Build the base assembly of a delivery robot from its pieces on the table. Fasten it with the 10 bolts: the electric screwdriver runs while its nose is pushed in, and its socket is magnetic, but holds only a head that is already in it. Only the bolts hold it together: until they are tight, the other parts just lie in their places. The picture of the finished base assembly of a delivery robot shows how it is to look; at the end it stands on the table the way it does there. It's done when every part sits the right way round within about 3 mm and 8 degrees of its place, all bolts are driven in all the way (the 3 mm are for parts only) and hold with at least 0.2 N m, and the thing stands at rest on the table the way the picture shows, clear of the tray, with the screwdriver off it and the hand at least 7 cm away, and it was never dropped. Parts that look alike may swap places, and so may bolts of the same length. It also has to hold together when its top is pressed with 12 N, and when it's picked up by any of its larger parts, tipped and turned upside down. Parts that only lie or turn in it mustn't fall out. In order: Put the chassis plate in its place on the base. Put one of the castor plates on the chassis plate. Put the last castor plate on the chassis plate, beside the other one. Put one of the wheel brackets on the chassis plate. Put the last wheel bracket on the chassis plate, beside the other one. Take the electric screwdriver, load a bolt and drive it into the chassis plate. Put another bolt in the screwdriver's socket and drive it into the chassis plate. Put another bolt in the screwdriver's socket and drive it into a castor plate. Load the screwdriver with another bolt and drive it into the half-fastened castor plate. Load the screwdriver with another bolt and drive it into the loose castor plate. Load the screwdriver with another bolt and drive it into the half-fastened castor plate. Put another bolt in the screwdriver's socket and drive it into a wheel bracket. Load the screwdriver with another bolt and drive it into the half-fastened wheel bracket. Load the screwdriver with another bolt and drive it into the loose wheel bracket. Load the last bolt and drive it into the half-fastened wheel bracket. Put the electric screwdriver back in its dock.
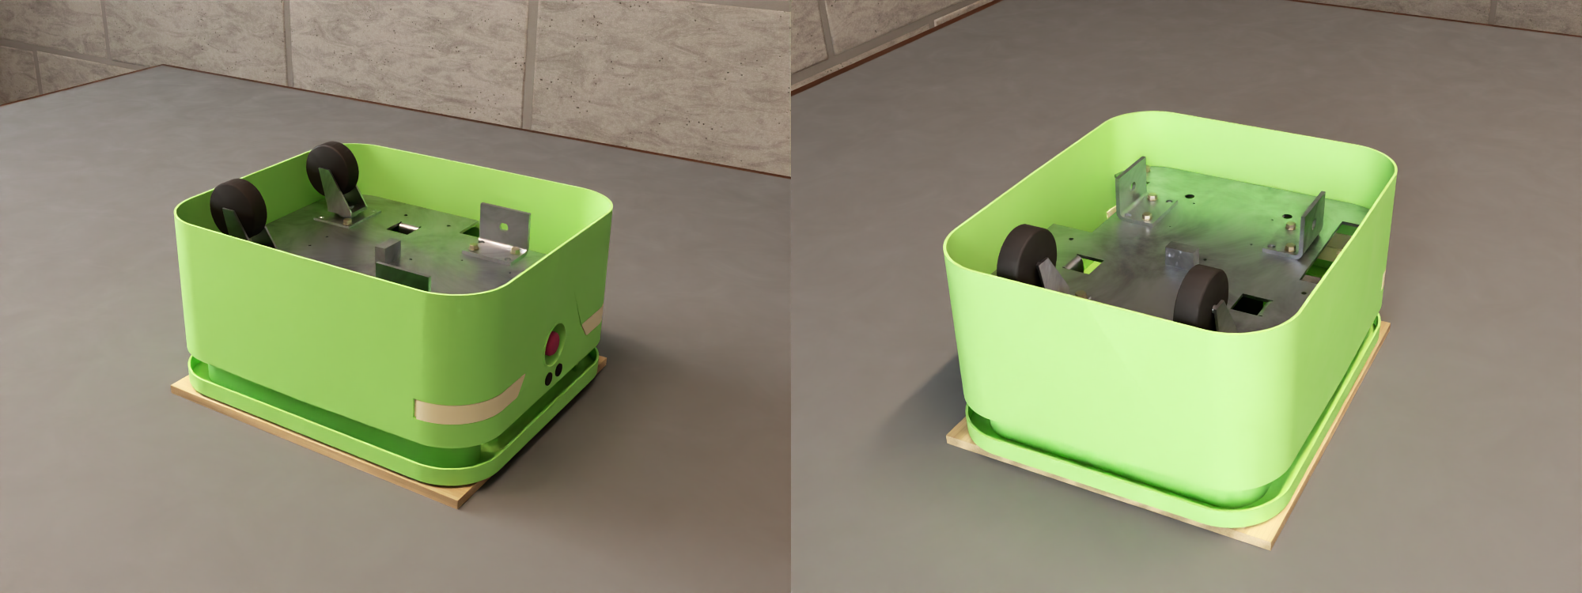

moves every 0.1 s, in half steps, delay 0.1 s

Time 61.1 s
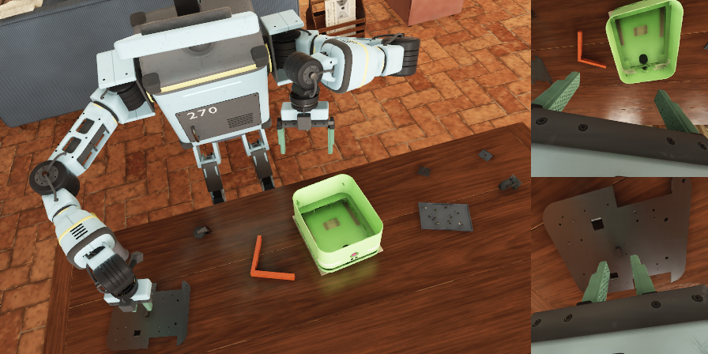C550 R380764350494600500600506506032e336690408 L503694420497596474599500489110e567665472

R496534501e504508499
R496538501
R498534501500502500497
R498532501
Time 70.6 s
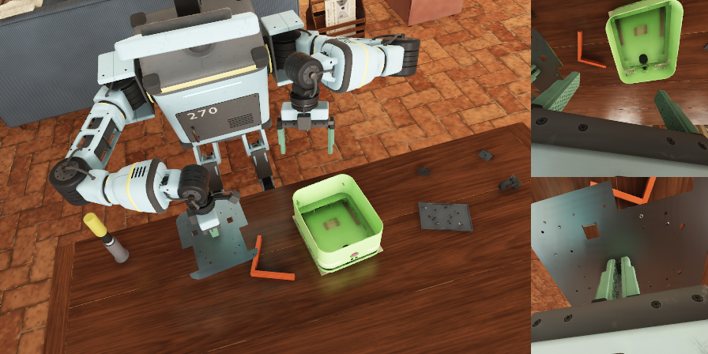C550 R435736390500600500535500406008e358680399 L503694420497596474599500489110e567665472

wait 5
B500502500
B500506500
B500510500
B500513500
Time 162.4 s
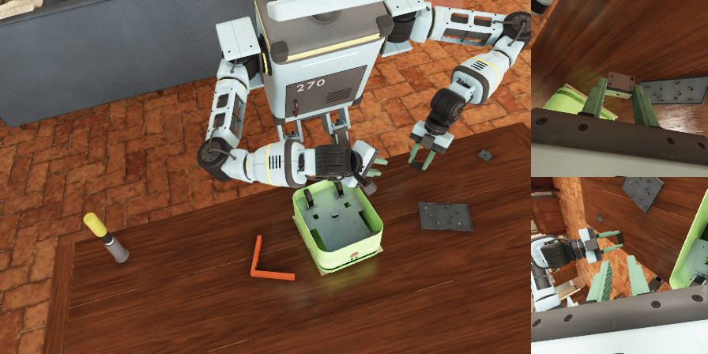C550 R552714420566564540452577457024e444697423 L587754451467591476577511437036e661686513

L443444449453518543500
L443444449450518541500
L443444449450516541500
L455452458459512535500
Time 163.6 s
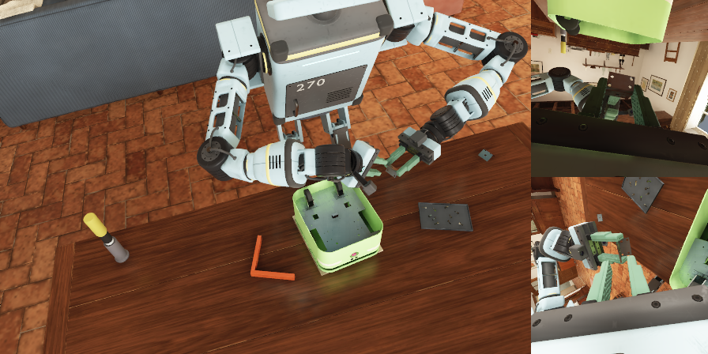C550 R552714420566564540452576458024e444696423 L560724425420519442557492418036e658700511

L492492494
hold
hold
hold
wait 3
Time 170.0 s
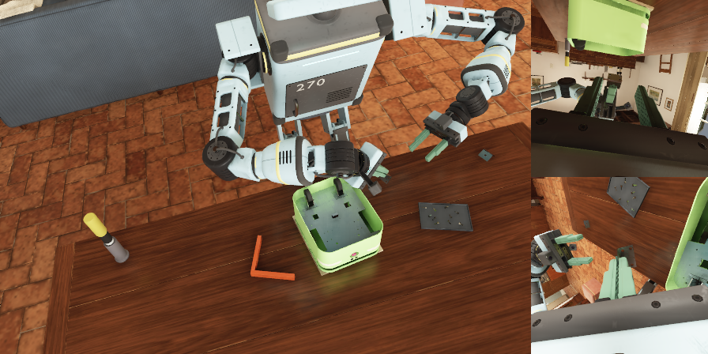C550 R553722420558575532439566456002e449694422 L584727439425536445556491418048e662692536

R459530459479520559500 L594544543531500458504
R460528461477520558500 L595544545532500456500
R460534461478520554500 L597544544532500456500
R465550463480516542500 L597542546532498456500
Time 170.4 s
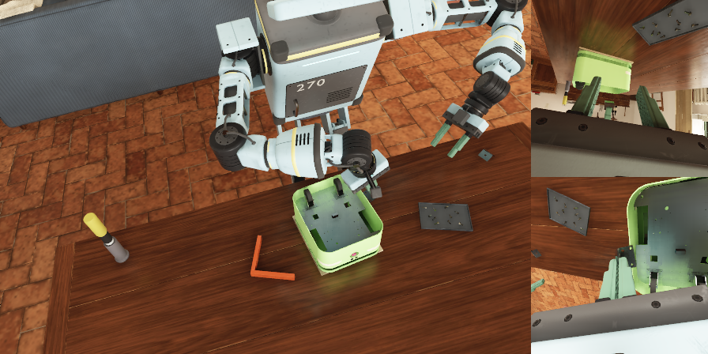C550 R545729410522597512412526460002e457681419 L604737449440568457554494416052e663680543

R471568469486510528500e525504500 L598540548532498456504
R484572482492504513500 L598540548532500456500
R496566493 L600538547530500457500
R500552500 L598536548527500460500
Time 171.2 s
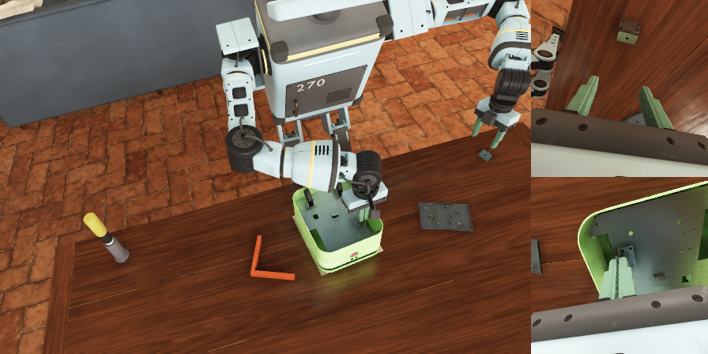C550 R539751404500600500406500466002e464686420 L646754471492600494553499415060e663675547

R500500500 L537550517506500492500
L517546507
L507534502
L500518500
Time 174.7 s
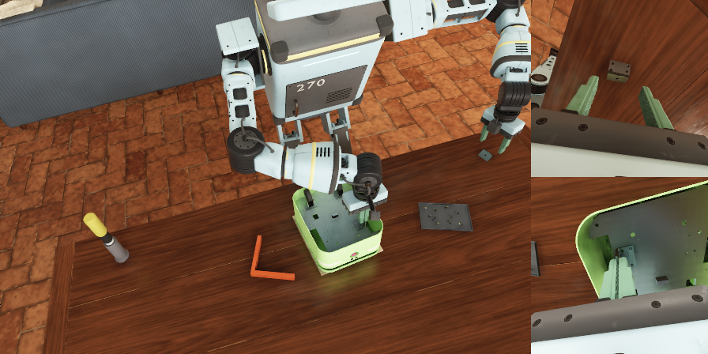C550 R539753404500600499406500466002e464687420 L656766476500600500553500415060e663678546

hold
hold
hold
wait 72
R500506500502500499514 L501506502500500500497
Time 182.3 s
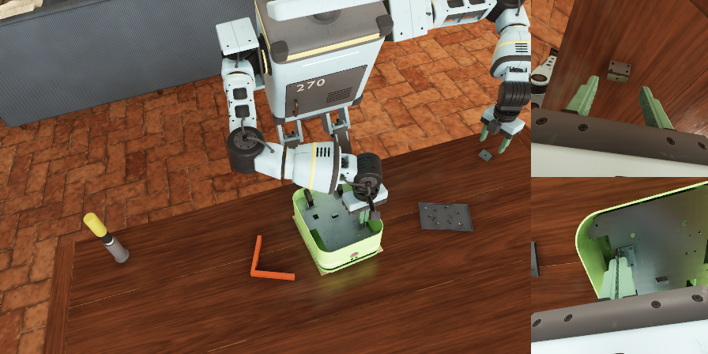C550 R539754404500600499406500466002e464688420 L656766476500600500553500415060e663678546

R500506500502500499511 L501520504500500500507
R500500500 L501532504
R500476500 L501538502
R500454500 L501538504500500500497
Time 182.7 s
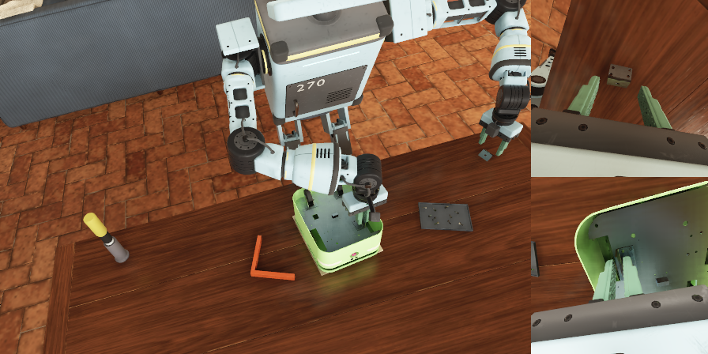C550 R539753404500600500406500466013e464688420 L656771477500600500553500415057e663680545

R500436500e497460497 L499534503
R501426502503502495500 L500528500
R505424509508506480500 L500516500
R510430518514512466505 L501506502500500500460
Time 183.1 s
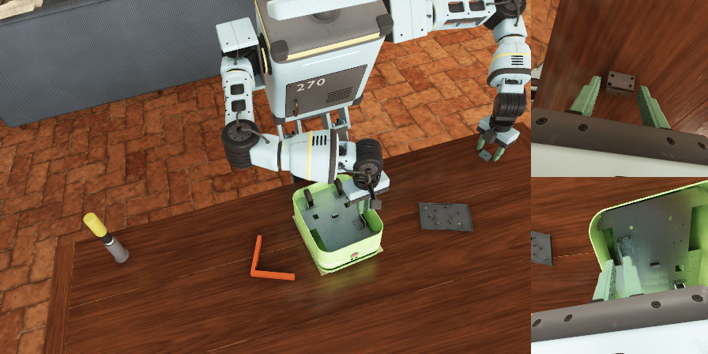C550 R539739404504600501406504467013e463681420 L656778477499600500553500415054e663683544

R514438523519514454500 L500500500500500500460
R516448524523516448500 L500500500500500500460
R516452524527516449500e432532512
R517450526527514449507
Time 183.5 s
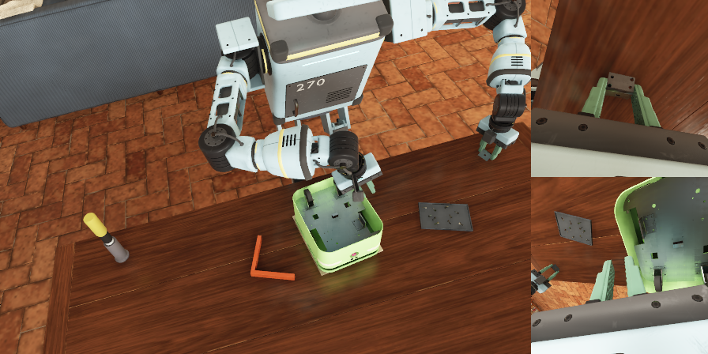C550 R542725409539591514411541481018e449683420 L656778477499600500553500415036e663684544

R518446530527512449500
R519448534527512455500
R524462536521508468500
R530480534511504482500 L500500500
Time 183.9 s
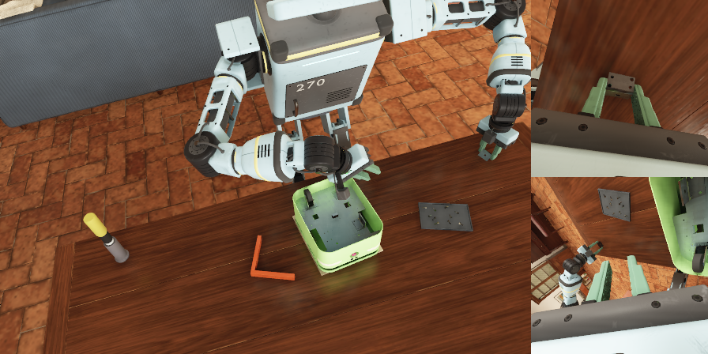C550 R546714416568568525429571501025e437691423 L656778477499600500553500415036e663684544

R530500522
R523510512501500497500e513502496
R510510505
hold
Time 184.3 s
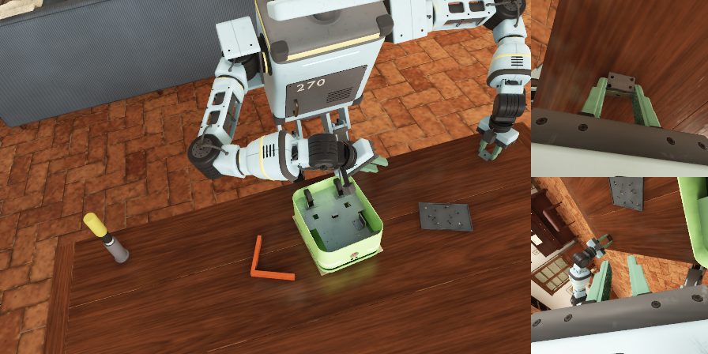C550 R552714421572564527433574504025e438694424 L656778477499600500553500415036e663684544

R500500500
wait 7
L500498500
L500482500
L497462499
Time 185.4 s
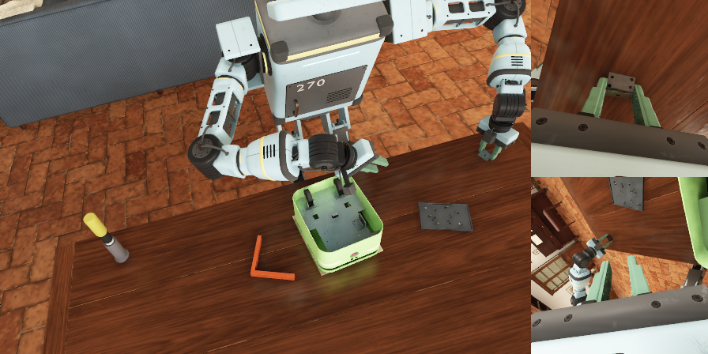C550 R552714421572564527433574503025e439694423 L656777477499600500553500415036e663684544

L480442490499500504500
L457434478499502511500
L434442465498504520500
L416456454497504528500
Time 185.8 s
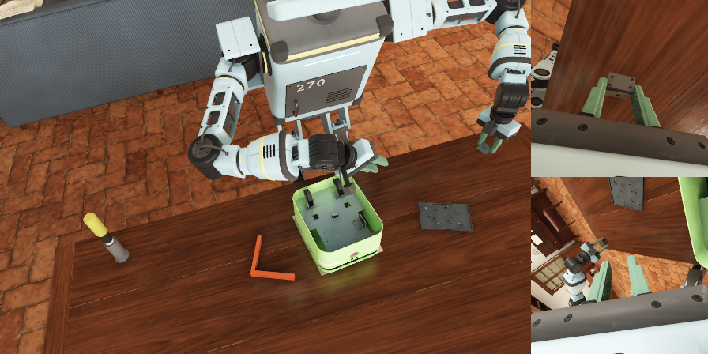C550 R552714421572564527433574503025e439694423 L650765474494600499552502415036e663680545

L406462451496504533500
L404462449493506538500e500526468
L404462449493506542500
L403460448492506545500
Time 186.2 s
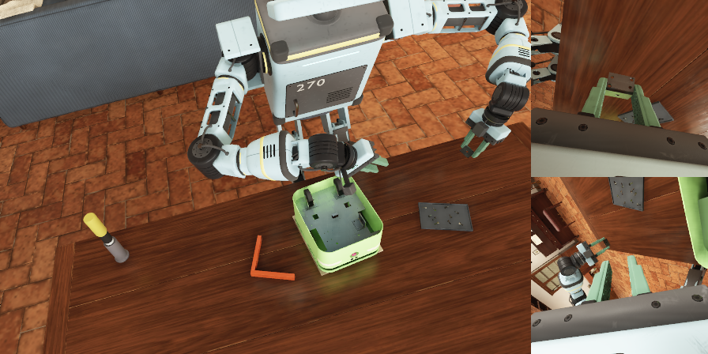C550 R552714421572564527433574503025e439694423 L629756462468595495547511412036e663685539

L400460451490506547500
L402458450488504548500
L404458451489504550500
L406458451489506550500e488540458
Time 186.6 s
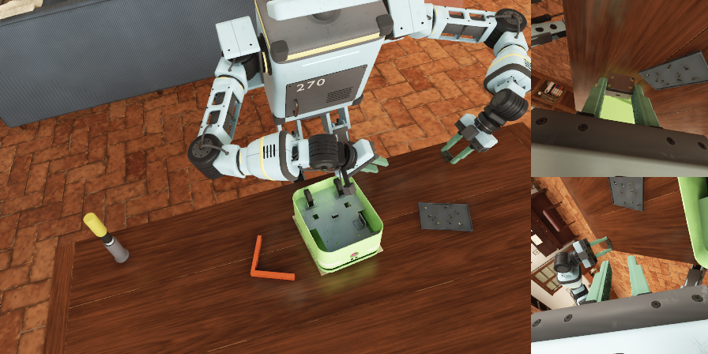C550 R552714421572564527433574503025e439694424 L608747451437577490538519409036e662693531

L406456451488504548500
L408456450488504546500
L409456452489504544500
L409456452488502542500
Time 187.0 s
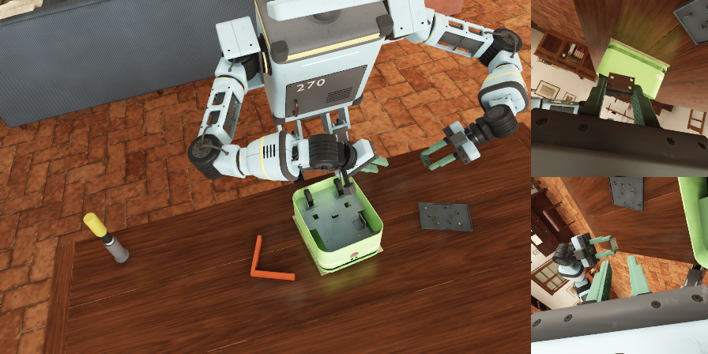C550 R552714421572564527433574503025e439694423 L587737440414549488526523406036e659703522

L410456451490500539500
L415458452490500535500e460548448
L426462459494500525500
L439468467495500518500
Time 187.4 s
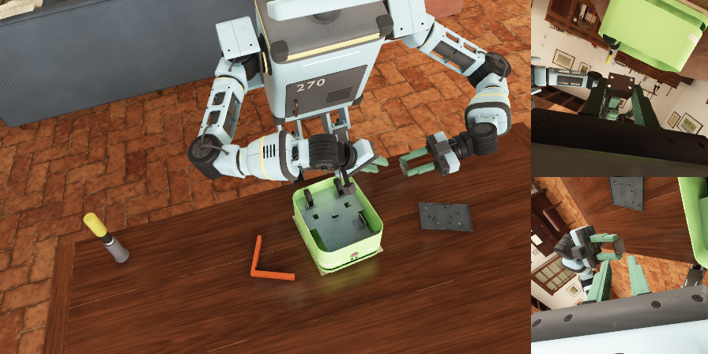C550 R552714421572564527433574503025e439694423 L568727429404522486519521404036e651716510

L454478475496500512500
L467484481496500508500
L482492489
hold
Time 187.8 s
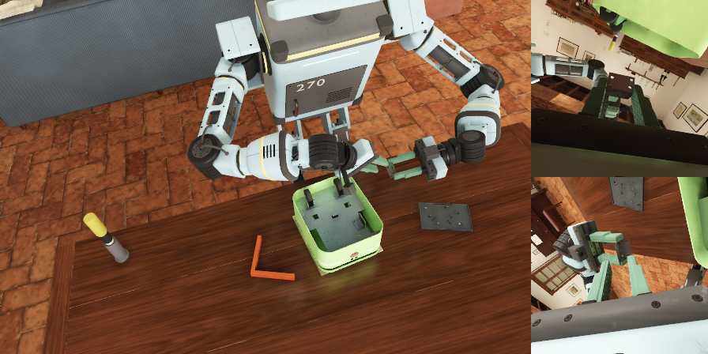C550 R552714421572564527433574503025e439694423 L559723424402514486517520403036e644721502

L500500500
hold
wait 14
R502502499500500500497
R511508503
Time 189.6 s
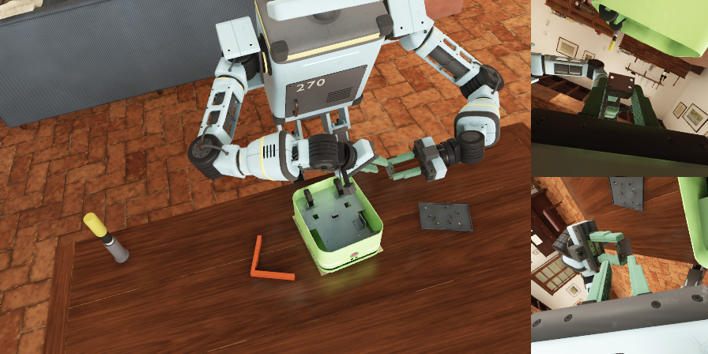C550 R552714421572564527433574503025e438694423 L559723423402514486517520404036e644721502

R521516506
R526520508498502501500
R526520508498502501497
R521518508500500500507
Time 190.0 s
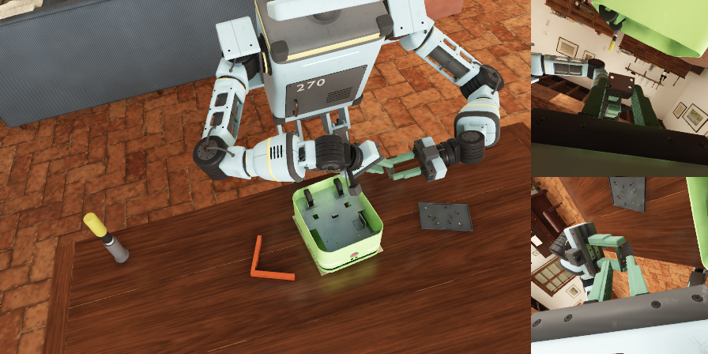C550 R556717422572564526433574503019e442695423 L559723423402514486517520404036e644721502

R517514507
R509510503
R504504501
R503502501
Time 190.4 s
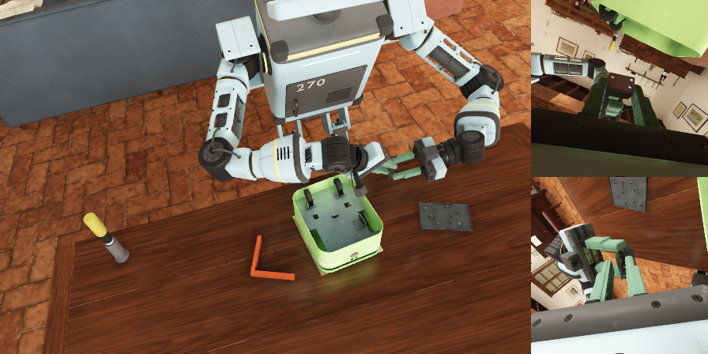C550 R559720423572564526433574503019e445697423 L559723423402514486517520404036e644721502

hold
hold
R500500500500500500482
hold
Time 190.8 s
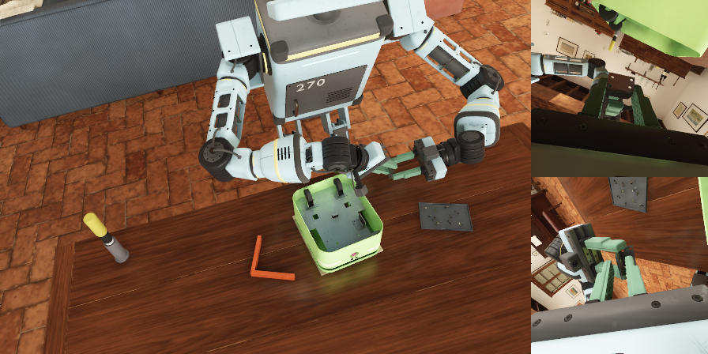C550 R560720423572564526433574503019e445697423 L559723423402514486517520404036e644721502

hold
hold
hold
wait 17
L500500500500500500514
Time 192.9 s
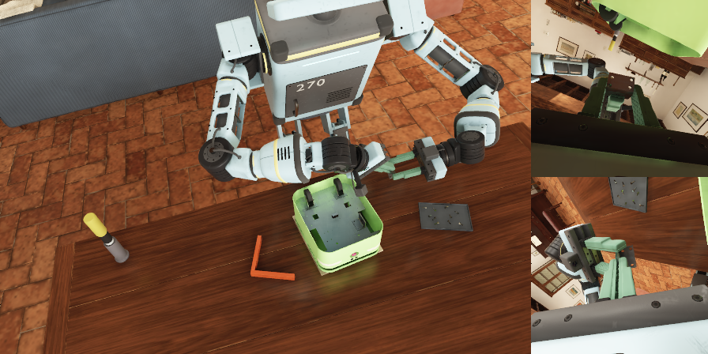C550 R560720423572564526433574503001e445697423 L559723423402514486517520404036e644721502

L500500500500500500512
hold
hold
L509500501
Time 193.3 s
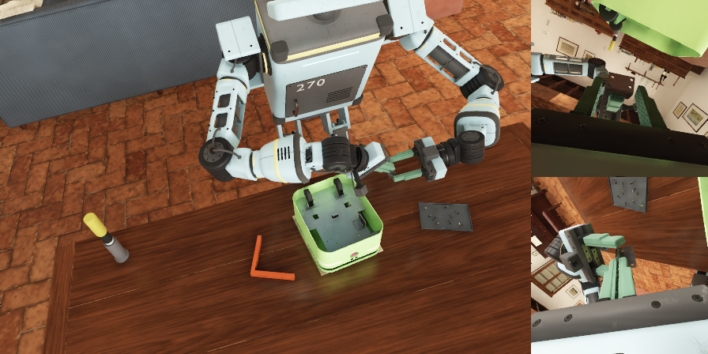C550 R560720423572564526433574503001e445697423 L559723423402514486517520404048e644721502

L527496504
L548498505499500496500
L569504505492502490500e526474521
R493498498501502502500 L577516504484504476500
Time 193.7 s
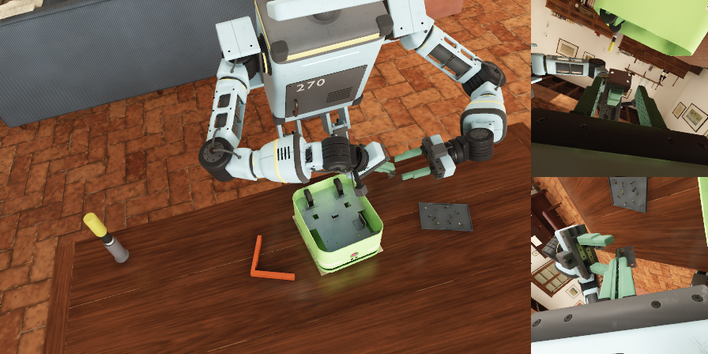C550 R560720423572564526433574503001e445697423 L566723424402516486517519403048e646720504

R480494492506508506500 L571532500472508461500
R467496483515516514500 L558542498467514452496
R458504476526528521500 L549544496466518448500
R458512474532538527500e480472498 L545546496468522447495
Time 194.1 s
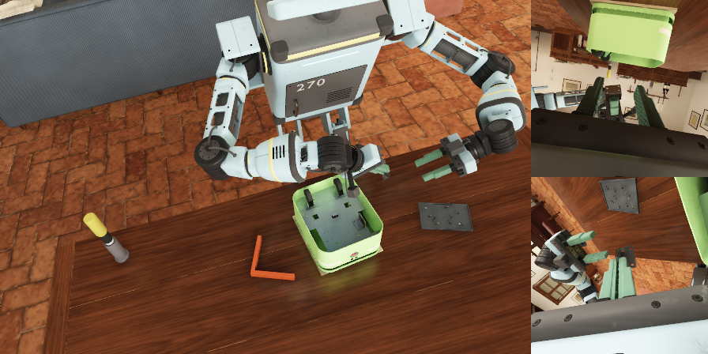C550 R555720421570567525428568515001e442695423 L581730425410542487511494401044e651713506

R463514476533542531500 L541544495470524447500
R468510479531544530500 L541542495472528448495
R469510483531544530500 L541540497477530449500
R469510483530546528500 L541538497479532448496e501476477
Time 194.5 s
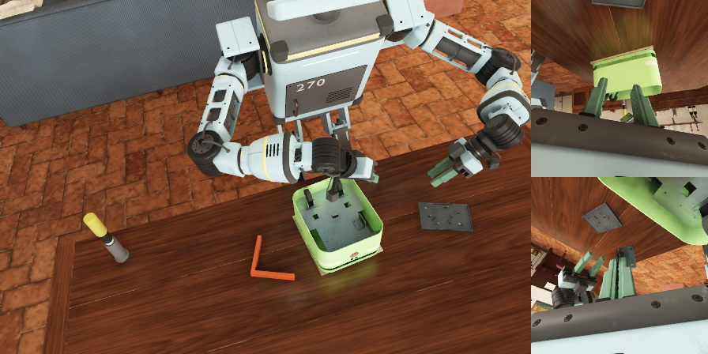C550 R547722415561577521427543553001e439690422 L590739424431572491485473405035e652708503

R469508483528548529500 L541538495481536449500
R469508483526548529500e499470496 L541538497484538451494
R474508483524548528500 L543540496488540449500
R474508483521550527500 L549542496492542450494
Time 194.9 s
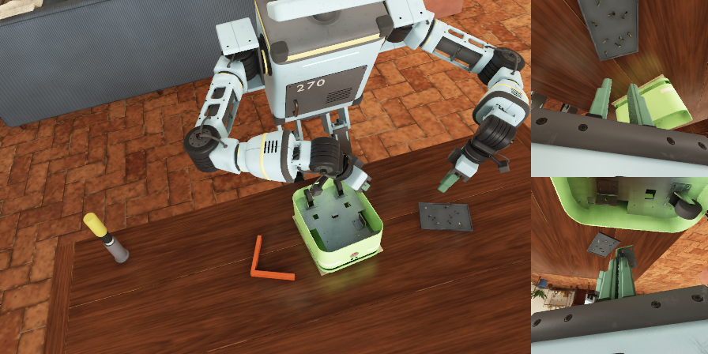C550 R540725411550585518446514583001e438685422 L599748424461592495449474418025e652704498

R472508484521552527500 L553544495496542451500
R472508484519552525500 L551550496498538456495
R472508484516552524500e502476499 L543556496500528468500
R474506483516554524500 L531554498502516480500
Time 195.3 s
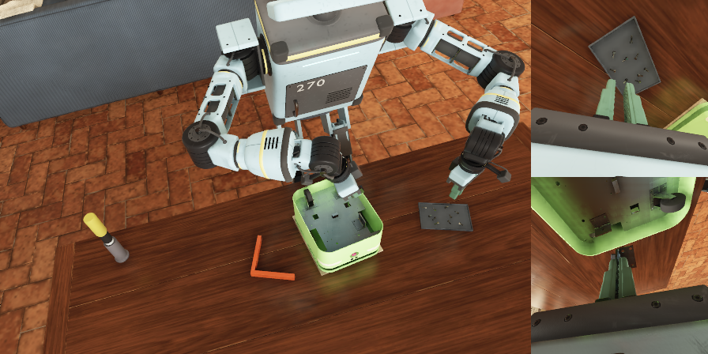C550 R534727408538591513482493598001e439680421 L611759423494600500421495439014e649703492

R474506483514556525500 L516546499
R472510484512556523500 L504532499499502498500
R472508484511556522500e504480499 L500514500
R469506483509558522500
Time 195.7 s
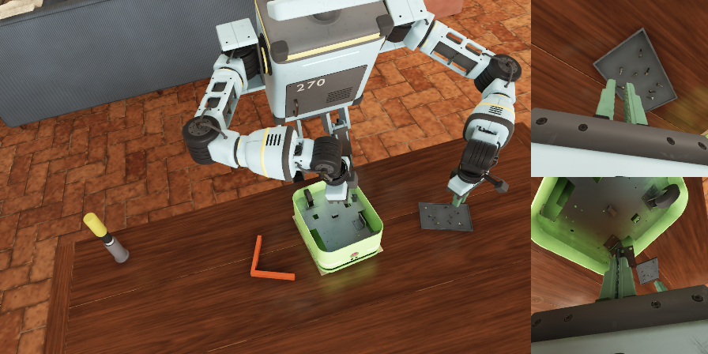C550 R528728404526596509526484595001e439676421 L614767422500600501418500443014e647705492

R469508483507558521500
R469508483504558520500
R467508481502558520500
R463510478501558521500e503484501
